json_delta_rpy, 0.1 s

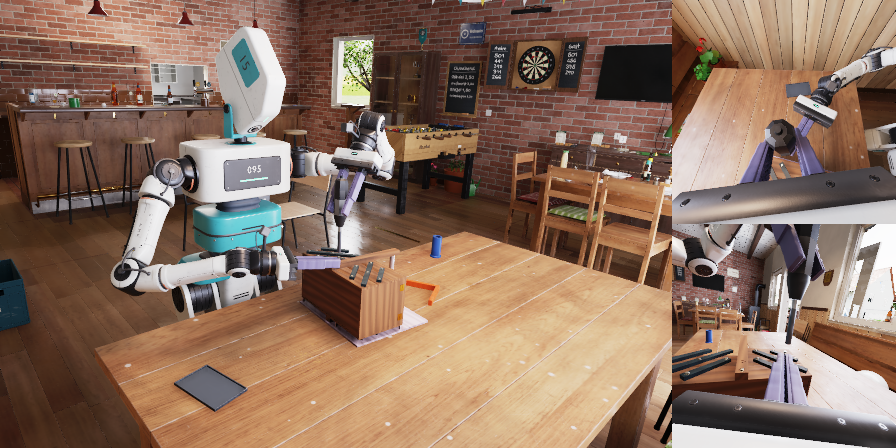R 506 33 985, 42 90 -7, 91 -42 0, 2. L 514 31 1138, 15 -55 -82, -97 -25 0, 34. Base. Camera 1385 -744 1457, -72 63 -30, 65 76 4

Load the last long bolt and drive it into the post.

{"right": {"grip": 0.00}, "left": {"position": {"x": 0.2, "y": -0.1, "z": -0.6}, "grip": 0.19}}
